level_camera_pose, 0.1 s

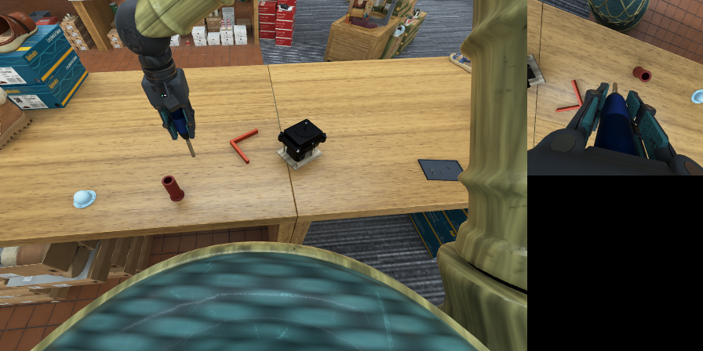R -213 390 440, -1 100 2, -99 -1 -12, 32. Base. Camera 654, 0 81 59, 100 0 0
R447598360499600502401499488032 B500500500

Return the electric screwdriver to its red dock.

R435600353497600502407498462000
